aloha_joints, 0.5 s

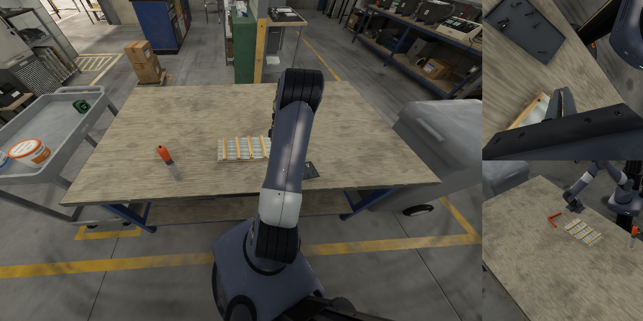R joints 35 50 73 -3 84 103, 400 -249 78, -41 22 -88, -59 68 44, 6. Torso joints 430. Base. Camera 9 121 688, 55 -25 -80, -42 -91 0
[0.604, 0.864, 1.282, -0.056, 1.474, 1.802, 0.06, 0.430, 0.000, 0.000, 0.000]

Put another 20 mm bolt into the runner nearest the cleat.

[0.324, 0.856, 1.322, -0.403, 1.388, 2.264, 0.00, 0.430, 0.000, 0.000, 0.000]
